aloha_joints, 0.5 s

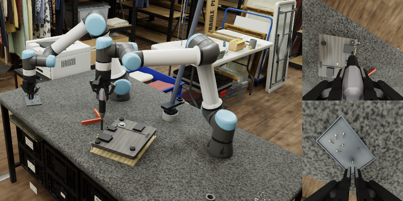R joints -40 24 106 131 89 -68, 591 -681 59, 3 0 -100, -47 88 -1, 7. L joints 31 21 73 93 90 61, 538 -28 301, 1 1 -100, 50 -87 0, 32. Camera 1482 1122 1032, -67 -59 -44, -69 72 9
[0.548, 0.358, 1.266, 1.629, 1.575, 1.072, 0.38, -0.692, 0.421, 1.850, 2.279, 1.552, -1.182, 0.09]

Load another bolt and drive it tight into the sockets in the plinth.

[0.629, 0.190, 1.360, 1.552, 1.575, 1.153, 0.26, -0.691, 0.421, 1.847, 2.274, 1.551, -1.181, 0.10]
